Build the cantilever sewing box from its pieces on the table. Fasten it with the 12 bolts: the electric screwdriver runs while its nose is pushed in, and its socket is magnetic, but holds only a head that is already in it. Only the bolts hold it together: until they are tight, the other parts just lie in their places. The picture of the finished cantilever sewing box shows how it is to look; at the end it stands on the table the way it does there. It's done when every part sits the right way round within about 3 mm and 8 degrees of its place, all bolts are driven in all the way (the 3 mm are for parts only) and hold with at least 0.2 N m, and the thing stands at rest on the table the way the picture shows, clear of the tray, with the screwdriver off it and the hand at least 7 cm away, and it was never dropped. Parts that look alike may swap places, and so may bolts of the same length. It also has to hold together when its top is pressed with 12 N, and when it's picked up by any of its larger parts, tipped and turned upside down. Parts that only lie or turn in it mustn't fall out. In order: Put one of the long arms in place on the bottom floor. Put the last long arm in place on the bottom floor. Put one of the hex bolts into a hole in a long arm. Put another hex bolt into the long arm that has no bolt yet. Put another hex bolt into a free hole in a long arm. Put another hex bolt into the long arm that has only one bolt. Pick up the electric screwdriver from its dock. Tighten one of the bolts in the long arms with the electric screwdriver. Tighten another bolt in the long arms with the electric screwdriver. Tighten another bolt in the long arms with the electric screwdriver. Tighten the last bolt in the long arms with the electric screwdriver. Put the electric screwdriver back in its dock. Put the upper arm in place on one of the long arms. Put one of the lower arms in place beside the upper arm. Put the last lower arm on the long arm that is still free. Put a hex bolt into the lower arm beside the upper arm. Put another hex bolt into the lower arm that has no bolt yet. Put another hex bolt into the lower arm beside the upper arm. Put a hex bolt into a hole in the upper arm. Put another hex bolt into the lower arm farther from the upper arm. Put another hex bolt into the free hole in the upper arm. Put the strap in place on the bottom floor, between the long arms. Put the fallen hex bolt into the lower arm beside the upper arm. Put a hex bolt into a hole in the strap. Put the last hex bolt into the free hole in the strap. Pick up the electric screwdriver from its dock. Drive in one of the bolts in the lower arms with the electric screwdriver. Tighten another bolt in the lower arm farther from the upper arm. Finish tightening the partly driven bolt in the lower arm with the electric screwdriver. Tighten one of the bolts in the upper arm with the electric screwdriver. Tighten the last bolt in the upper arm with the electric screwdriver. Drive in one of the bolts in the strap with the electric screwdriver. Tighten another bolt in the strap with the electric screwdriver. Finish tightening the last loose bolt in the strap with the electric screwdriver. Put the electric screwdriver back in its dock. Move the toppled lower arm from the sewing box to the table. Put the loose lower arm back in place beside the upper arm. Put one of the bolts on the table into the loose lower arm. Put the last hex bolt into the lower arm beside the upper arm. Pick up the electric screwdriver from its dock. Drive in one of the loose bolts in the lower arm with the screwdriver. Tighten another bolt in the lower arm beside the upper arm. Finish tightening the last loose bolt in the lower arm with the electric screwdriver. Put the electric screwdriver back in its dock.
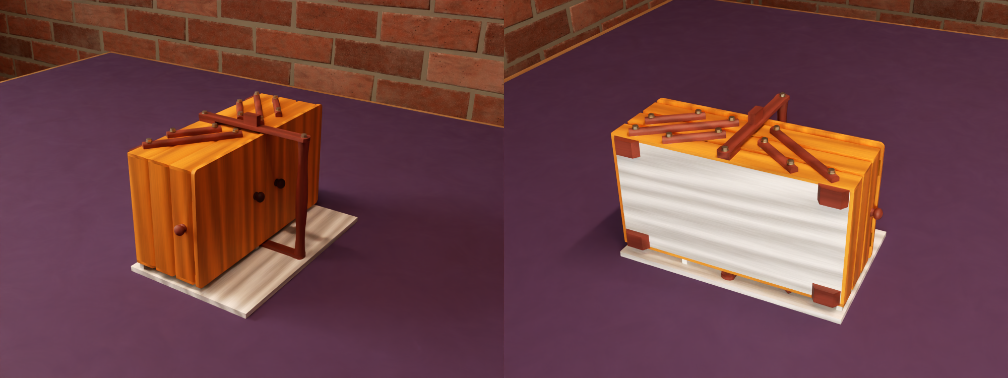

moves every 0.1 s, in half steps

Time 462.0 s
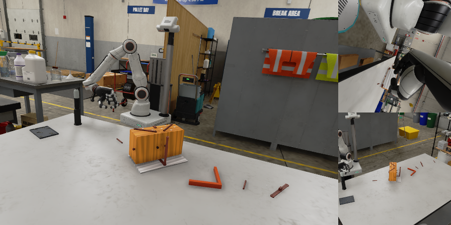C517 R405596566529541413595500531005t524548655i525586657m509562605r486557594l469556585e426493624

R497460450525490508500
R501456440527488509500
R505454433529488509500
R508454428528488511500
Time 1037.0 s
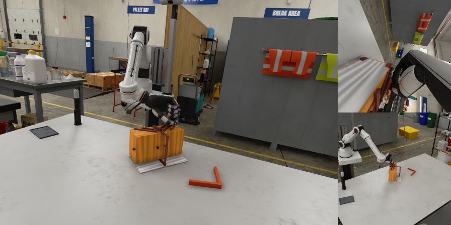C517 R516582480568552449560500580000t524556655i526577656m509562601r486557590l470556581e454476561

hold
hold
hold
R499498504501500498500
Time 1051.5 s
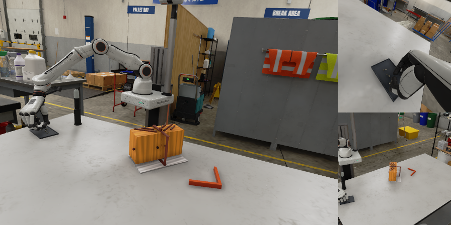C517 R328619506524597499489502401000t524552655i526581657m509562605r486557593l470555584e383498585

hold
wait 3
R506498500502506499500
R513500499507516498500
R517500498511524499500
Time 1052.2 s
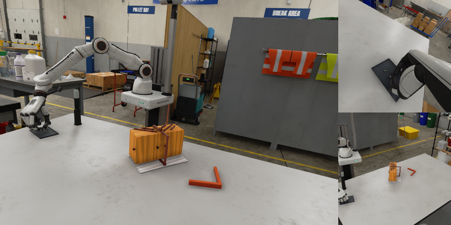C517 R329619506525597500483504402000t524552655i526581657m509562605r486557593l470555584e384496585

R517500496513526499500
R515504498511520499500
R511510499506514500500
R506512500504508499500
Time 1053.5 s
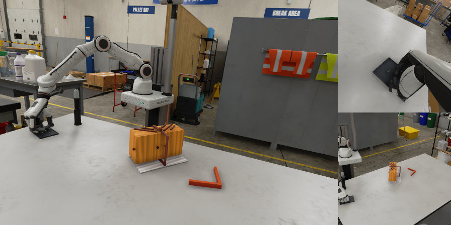C517 R332622505527596503467513406000t524552655i526581656m509562605r486557593l470555584e388493583

hold
R501500502
hold
Ri500500501
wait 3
Rt500502500i500498500
Rt500505500i500495500
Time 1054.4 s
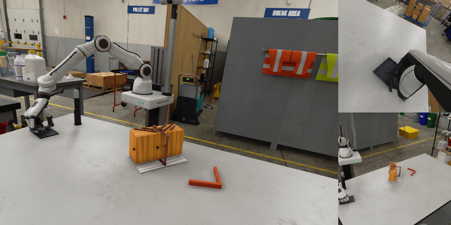C517 R332622505527596503467513406000t524553655i526580657m509562605r486557593l470555584e388493583

hold
R502500501t500504500i500495500
Rt500500499i500499499
Rm500500498r500500498l501500499
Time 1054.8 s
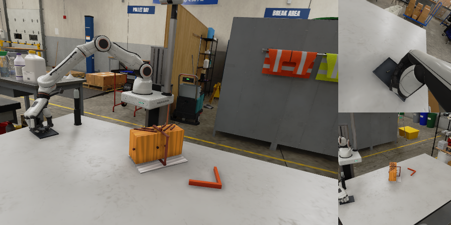C517 R332622505527596503467513407000t524555655i526576657m509562605r486557593l470555584e388493583

Rm500500497r500500497l501500498
R502496501m500500497r500500497
R502490501m500500498r500500498l500501498
R502486501
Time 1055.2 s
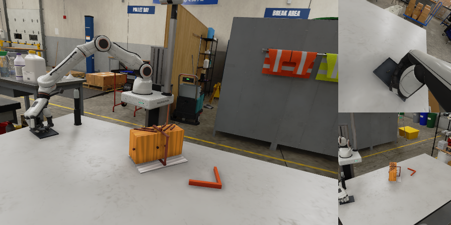C517 R333622505527596504467513407000t524555654i526576656m509562602r486557590l470556582e388493583

R501484502m500500499
R499486502r500500499
R500486500
R500490500
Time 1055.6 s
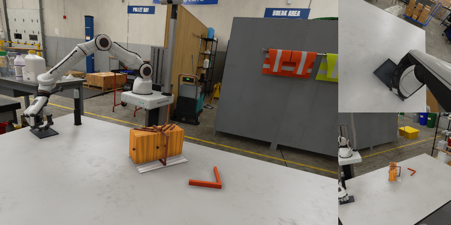C517 R333619505527596503467513407000t524555654i526576656m509562601r486557589l470556581e388491584

hold
hold
hold
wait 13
R513490499499496502500
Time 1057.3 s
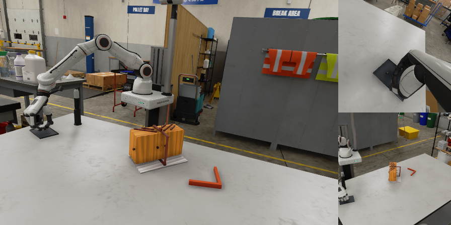C517 R332619505527596504467513406000t524555654i526576656m509562601r486557589l470556581e388491584

R526480494499490502500
R538474489499482502500
R547474487499476502500
R562474485500470500500
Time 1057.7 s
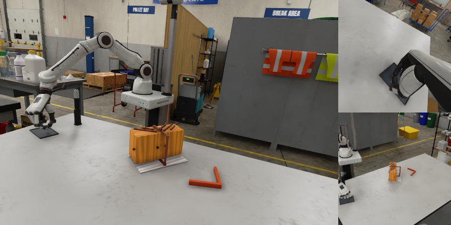C517 R340614503525597506479512403000t524555654i526576656m509562601r486557589l470556581e392487583

R570472483498466499500
R577472483498464499500
R579472483496464499500
R581474484496464499500
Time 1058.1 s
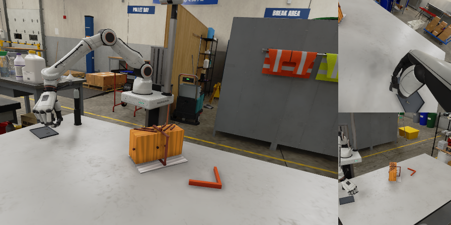C517 R356608500521597511505510401000t524555654i526576656m509562601r486557589l470556581e398482581

R580474486494464498500
R581472484494464498500
R581472484494464498500
R580474486495464497500
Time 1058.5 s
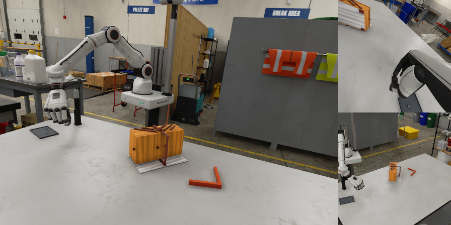C517 R373603496517598512532506405000t524555654i526576656m509562601r486557589l470556581e404478579

R580474488493464496500
R580472486491464496500
R580470486491464496500
R582470488491466496500
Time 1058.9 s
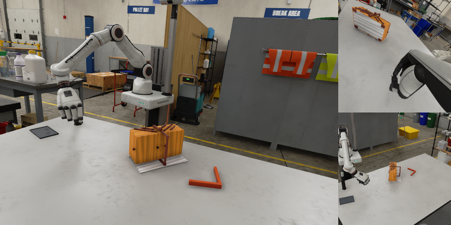C517 R391597492514598511557500418000t524555654i526576656m509562601r486557589l470556581e411475576

R581472490491466496500
R581474490490464497500
R578474487490466497500
R578474487489466495500
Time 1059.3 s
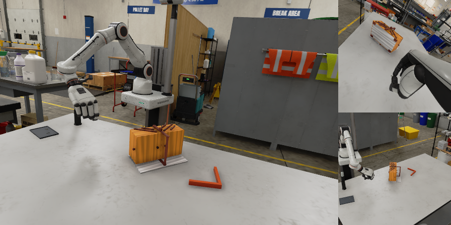C517 R406592490513599507574496433000t524555654i526576656m509562601r486557589l470556581e417472575

R578474487489466495500
R576472487489466495500
R574472486489466495500
R572474486488466497500
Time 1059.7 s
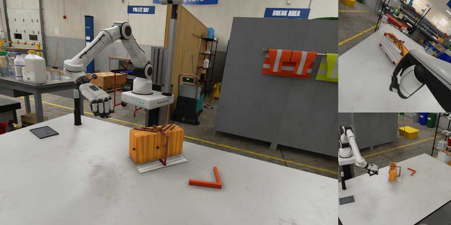C517 R423586487513599502589489456000t524555654i526576656m509562601r486557589l470556581e424471572

R576478487486466496500
R575478488486466496500
R573478488486466496500
R574478486486466496500
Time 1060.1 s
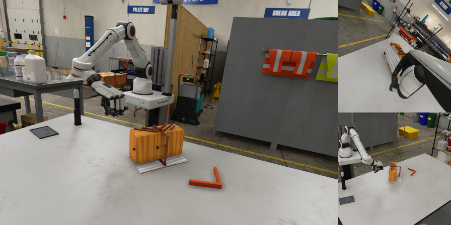C517 R442581482514599495598485485000t524555654i526576656m509562601r486557589l470556581e430471569

R576480487486468496500
R577480489486468496500
R577482491486468496500
R577486491485468496500
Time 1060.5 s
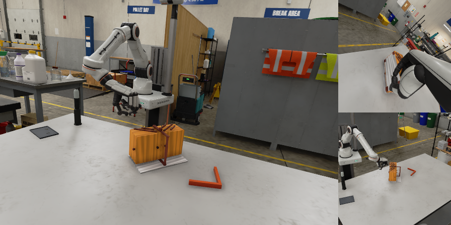C517 R459577479517598489598484512000t524555654i526576656m509562601r486557589l470556581e437472566

R577486489485468496500
R579488489485468496500
R579488491484468498500
R578490493484468498500
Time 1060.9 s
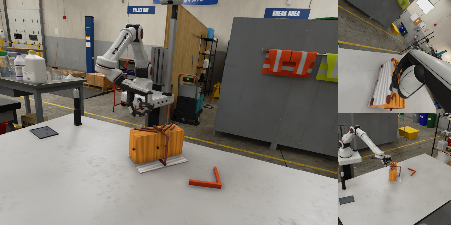C517 R477575476523596482591486538000t524555654i526576656m509562601r486557589l470556581e445473563

R580492494484468498500
R580496494485468496500
R583498497483468495500
R581500498482470497500
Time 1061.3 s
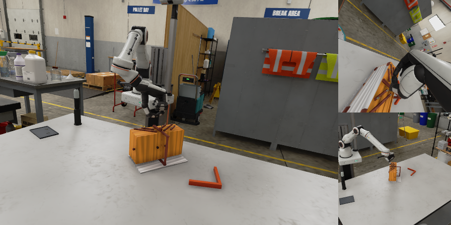C517 R495574474529593477579490561000t524555654i526576656m509562601r486557589l470556581e453476560

R579500500482470497500
R568504501485474496500
R560506501486476496500
R545508501488482497500
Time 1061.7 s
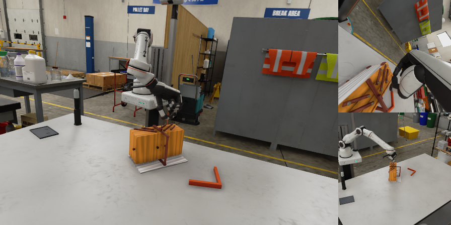C517 R511575473536589473564498577000t524555654i526576656m509562601r486557589l470556581e460479558

R530514504492488498500
R514516502496494499500
R505514503
R501510504
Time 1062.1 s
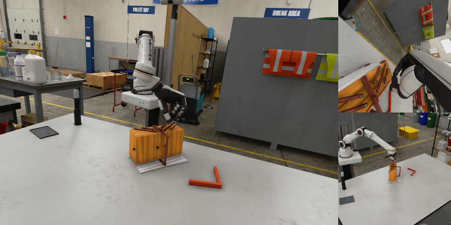C517 R516578473538588472559500580000t524555654i526576656m509562601r486557589l470556581e462482557

hold
hold
hold
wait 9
R500498508
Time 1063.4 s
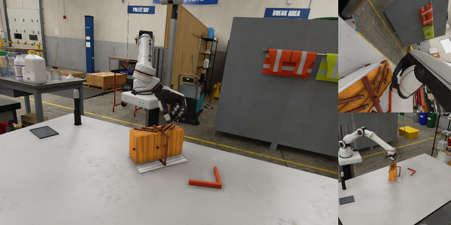C517 R516579474538588472560500580000t524555654i526576656m509562601r486557589l470556581e462482557

R502500517
R504502524
R504506526
R503506519
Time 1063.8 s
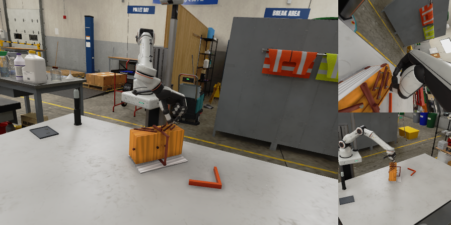C517 R517580478538588471560500580000t524555654i526576656m509562601r486557589l470556581e462479559

R500508515
R499506510
R498504506
hold
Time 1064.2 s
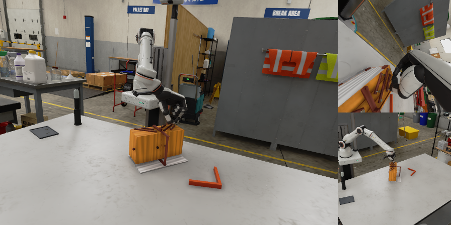C517 R517582479538588472560500580000t524555654i526576656m509562601r486557589l470556581e462478560

hold
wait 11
R501500502
R503502503498500499500
hold
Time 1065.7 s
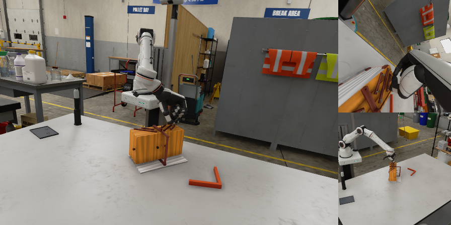C517 R517582479538588472560500580000t524555654i526576656m509562601r486557589l470556581e463478560

R499500504
hold
R501498502
hold
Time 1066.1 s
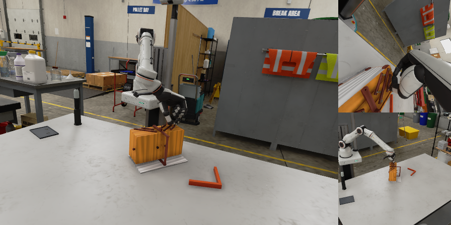C517 R517583479538588471560500580000t524555654i526576656m509562601r486557589l470556581e463478560

R499498502497500497500
R497498503494500492500
R495498503492500490500
R497498505491500487500
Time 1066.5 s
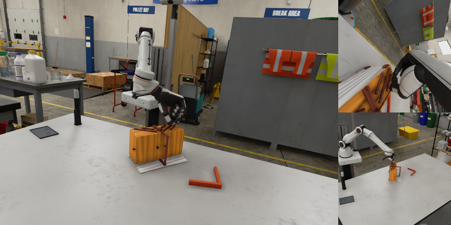C517 R517583479543584467560501580000t524555654i526576656m509562601r486557589l470556581e461477560

R497498505489500485500
R497498505489500485500
R497498505489500485500
R497498505489500485500
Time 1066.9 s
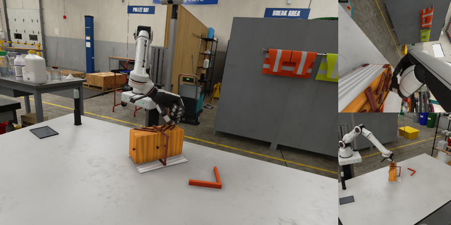C517 R517582480553575461560500580000t524555654i526576656m509562601r486557589l470556581e459475562

R497500505488500484500
R497500505488500484500
R494500507488498484500
R494500507488498482500
